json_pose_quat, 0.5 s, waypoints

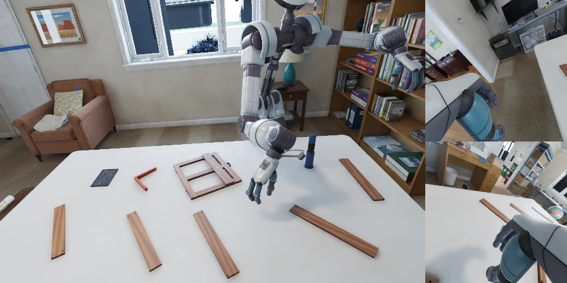R 668 -637 72, -1 0 -100, 10 -100 0, 46, tips 21 25 153, 30 91 155, 6 91 155. L 660 245 335, 0 0 -100, -100 1 0, 45, tips 21 -25 153, 30 -91 155, 6 -91 154. Base. Camera 1245 -1119 760, -79 38 -49, 47 88 -9
{"right": {"position": [0.668, -0.637, 0.072], "rotation": [0.001, 0.999, 0.049, -0.004], "gripper": 0.046, "thumb": [0.021, 0.025, 0.153], "index": [0.030, 0.091, 0.155], "middle": [0.006, 0.091, 0.155]}, "left": {"position": [0.660, 0.245, 0.335], "rotation": [0.001, 0.703, -0.711, -0.001], "gripper": 0.045, "thumb": [0.021, -0.025, 0.153], "index": [0.030, -0.091, 0.155], "middle": [0.006, -0.091, 0.154]}, "base": [0.000, 0.000, 0.000]}

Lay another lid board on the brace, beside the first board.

{"right": {"position": [0.841, -0.528, 0.057], "rotation": [-0.001, 0.994, 0.110, 0.001], "thumb": [0.022, 0.024, 0.153]}, "left": {"gripper": 0.046}}
